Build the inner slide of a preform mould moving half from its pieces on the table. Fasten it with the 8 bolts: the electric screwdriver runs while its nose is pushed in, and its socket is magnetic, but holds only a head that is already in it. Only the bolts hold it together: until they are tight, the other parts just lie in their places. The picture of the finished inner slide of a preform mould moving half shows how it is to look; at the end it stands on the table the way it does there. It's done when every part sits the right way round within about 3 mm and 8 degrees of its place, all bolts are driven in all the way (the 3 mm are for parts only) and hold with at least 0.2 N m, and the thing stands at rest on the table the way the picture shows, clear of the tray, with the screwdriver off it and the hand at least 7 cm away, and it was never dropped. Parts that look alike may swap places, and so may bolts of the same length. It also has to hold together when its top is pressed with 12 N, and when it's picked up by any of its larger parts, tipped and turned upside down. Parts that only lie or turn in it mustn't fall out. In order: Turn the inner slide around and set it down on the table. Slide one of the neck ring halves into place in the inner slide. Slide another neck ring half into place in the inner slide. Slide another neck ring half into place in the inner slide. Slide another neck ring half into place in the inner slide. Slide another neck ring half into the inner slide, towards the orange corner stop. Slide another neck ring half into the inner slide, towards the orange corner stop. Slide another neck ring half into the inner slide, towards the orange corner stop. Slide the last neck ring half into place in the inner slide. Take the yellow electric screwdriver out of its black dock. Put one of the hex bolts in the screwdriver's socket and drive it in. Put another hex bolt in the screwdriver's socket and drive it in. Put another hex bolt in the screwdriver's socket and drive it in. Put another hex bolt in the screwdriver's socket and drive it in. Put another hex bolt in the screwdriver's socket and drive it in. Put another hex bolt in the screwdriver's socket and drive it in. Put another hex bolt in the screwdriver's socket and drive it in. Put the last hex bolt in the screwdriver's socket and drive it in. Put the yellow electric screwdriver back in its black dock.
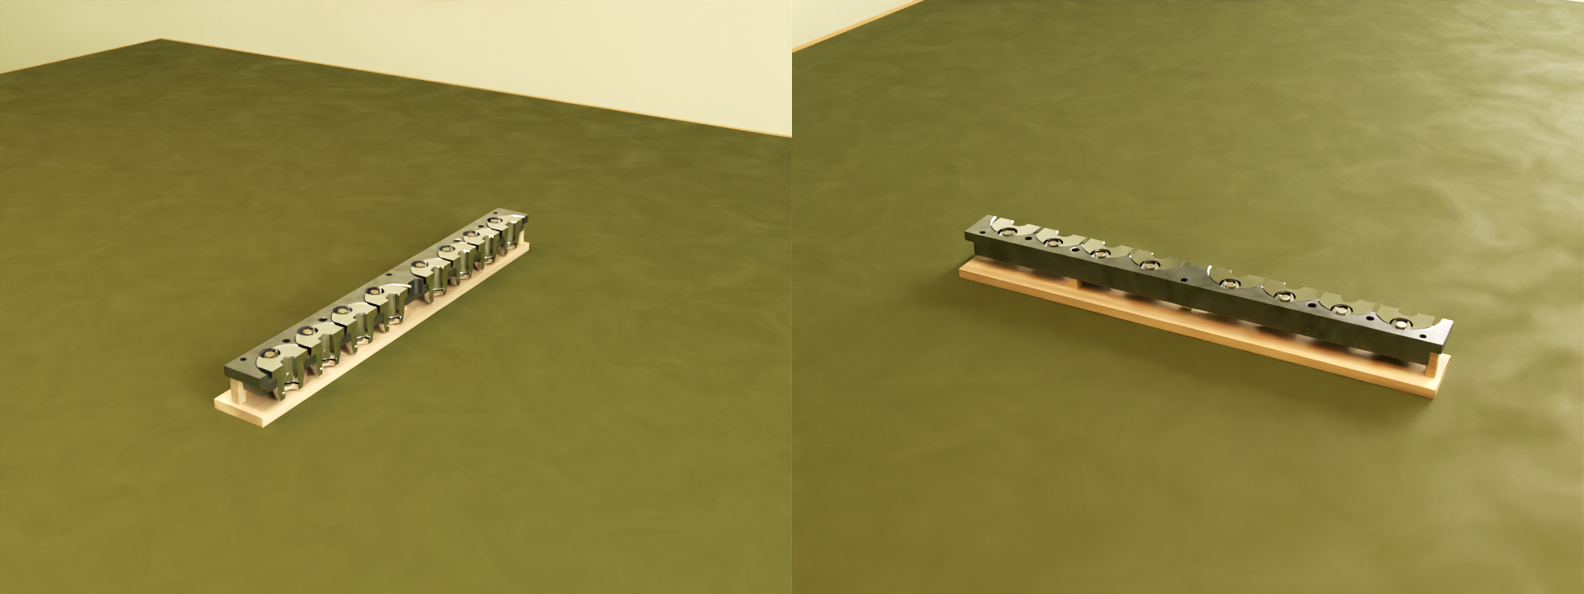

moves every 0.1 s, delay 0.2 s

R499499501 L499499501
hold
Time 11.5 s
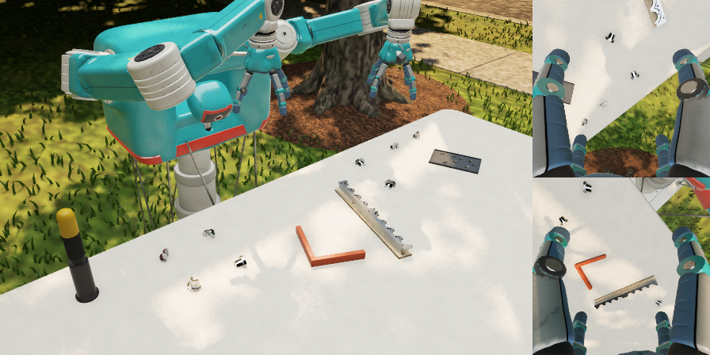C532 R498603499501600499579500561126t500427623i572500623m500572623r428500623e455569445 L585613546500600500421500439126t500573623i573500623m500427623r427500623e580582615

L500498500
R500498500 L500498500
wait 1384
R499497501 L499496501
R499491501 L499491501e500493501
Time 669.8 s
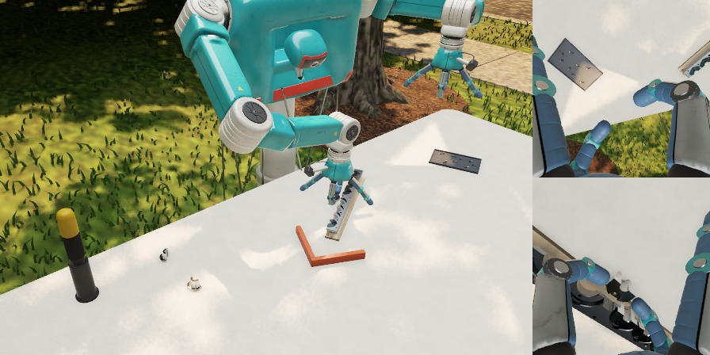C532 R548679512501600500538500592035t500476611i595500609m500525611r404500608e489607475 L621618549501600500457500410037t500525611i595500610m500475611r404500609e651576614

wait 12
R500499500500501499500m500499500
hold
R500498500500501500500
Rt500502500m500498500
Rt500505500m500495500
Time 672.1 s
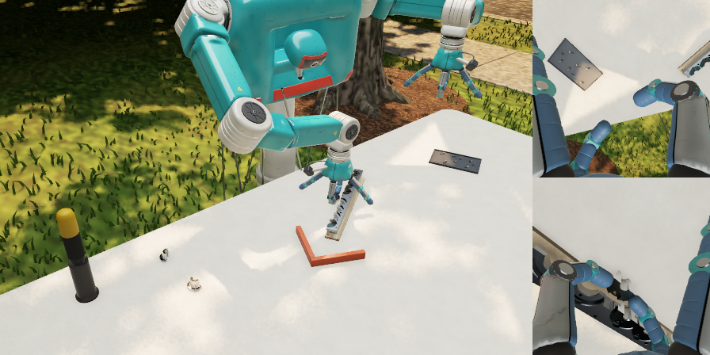C532 R548679512501600500539500592027t500480611i596500608m500520612r404500609e489607475 L621618549501600500457500410037t500525611i595500610m500475611r404500609e651576614

Rt500503499i494500505r505500504
Rm500496499r505500504
Ri495500504r505500504
Rr506500504
Ri498500502
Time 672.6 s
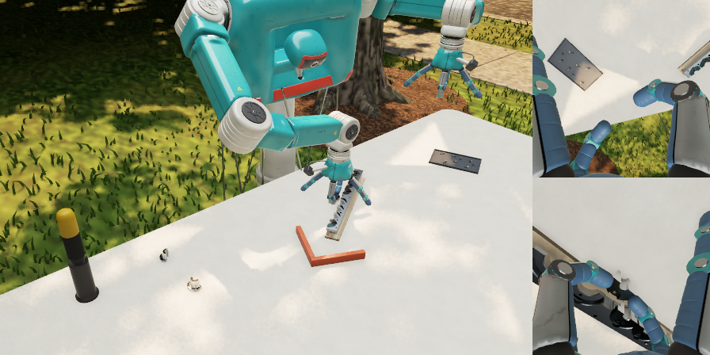C532 R548679512501600500539500592026t500480610i591500613m500519611r410500614e489607475 L621618549501600500457500410037t500525611i595500610m500475611r404500609e651576614

R499497500t500504498m500494497
R499492500t500505498i499500501m500492496r505500503
R499489498t500505497i499500501m500491495r506500503
R497490493t500506497i498500501r506500503
R494494486r505500503
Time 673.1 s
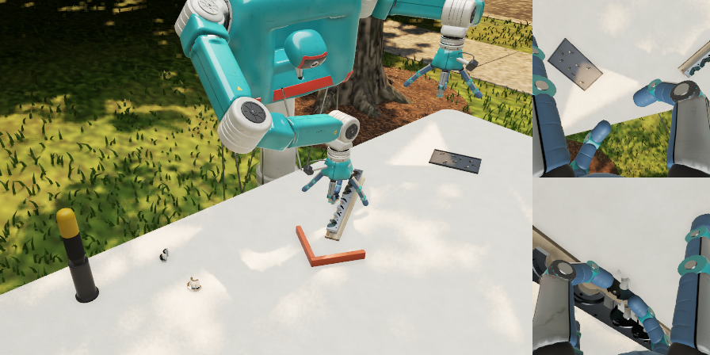C532 R548677512501600500539500592026t500480611i587500616m500519611r417500618e489606474 L621618549501600500457500410037t500525611i595500610m500475611r404500609e651576614

R490497478r504500502
R488498472
R487497470500499500500r503500501
R488497472
R490498477
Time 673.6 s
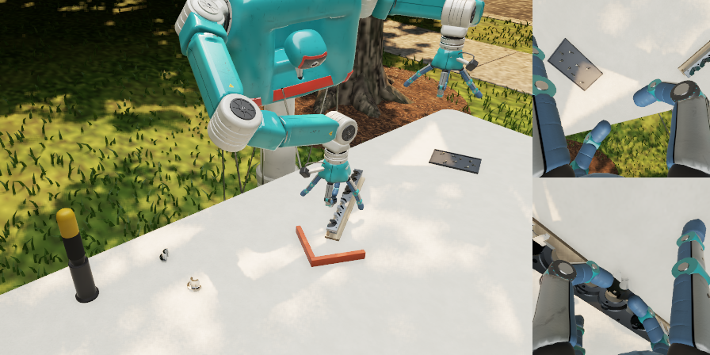C532 R544676501501600500539500592026t500480611i581500620m500519611r423500621e480602469 L621618549501600500457500410037t500525611i595500610m500475611r404500609e651576614

R493498482
R495498488
R497498493
R498498498
hold
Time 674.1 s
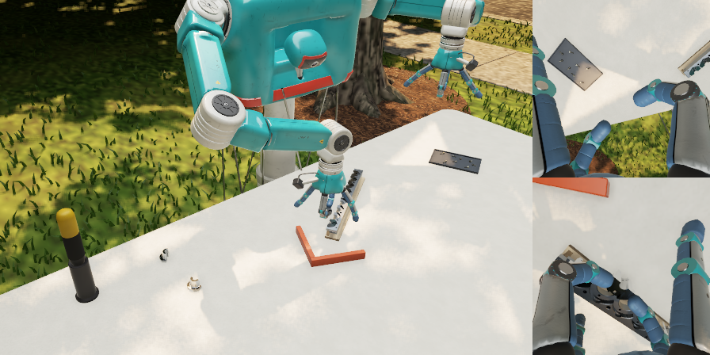C532 R539676490501600500539500592025t500480611i581500620m500519611r425500622e475600466 L621618549501600500457500410037t500525611i595500610m500475611r404500609e651576614

hold
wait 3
Rm500491496
hold
hold
Rm500491495
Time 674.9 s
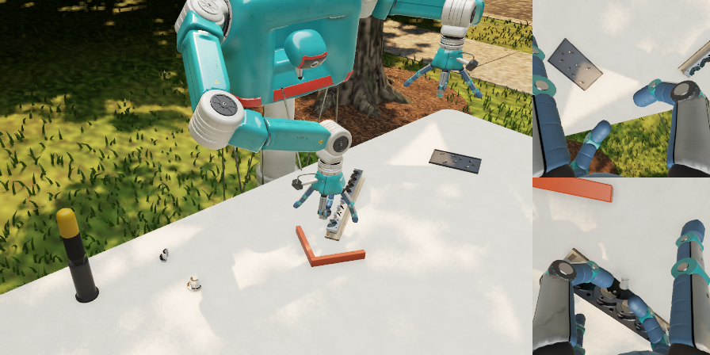C532 R539676490501600499539500592025t500480611i581500620m500519611r425500622e475600466 L621618549501600500457500410037t500525611i595500610m500475611r404500609e651576614

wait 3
R500498500
R502498499
R504498499
R505498499
R505497498
